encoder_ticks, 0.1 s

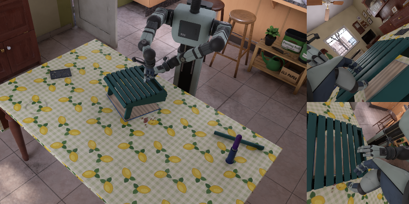R joints 114 -6 1 39 -41 -85 -131, 610 -118 278, 43 -2 -90, -90 3 -43, 29, tips 13 19 104, 20 60 105, 6 61 105, -8 34 55. L joints 105 6 51 108 1 42 -48, 477 -141 195, 24 -40 -88, -70 55 -45, 30, tips 12 -19 104, 20 -60 106, 5 -61 106, -8 -34 55. Torso joints 760. Base. Camera 1959 345 1449, -70 -21 -69, -35 93 7
3345,1976,2058,2489,1579,1077,554,29,13,19,104,20,60,105,6,61,105,-8,34,55,3247,2114,2625,3274,2057,2529,1504,30,12,-19,104,20,-60,106,5,-61,106,-8,-34,55,760,0,0,2048

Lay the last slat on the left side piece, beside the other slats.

3345,1976,2058,2488,1579,1077,554,29,13,19,104,20,61,105,6,61,105,-8,33,55,3271,2121,2644,3287,2091,2520,1530,29,13,-18,104,19,-60,106,5,-61,105,-8,-34,55,760,0,0,2048
